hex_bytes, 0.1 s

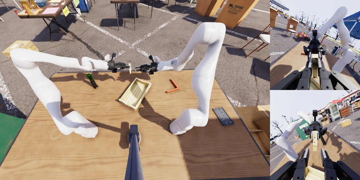R 28 556 559, -99 8 -7, -3 42 91, 32. L -61 533 567, 100 7 0, 3 -42 -90, 13. Camera 1573, 0 84 54, 100 0 0

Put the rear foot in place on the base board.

80280080D8008008009DE800800800800800800FEC
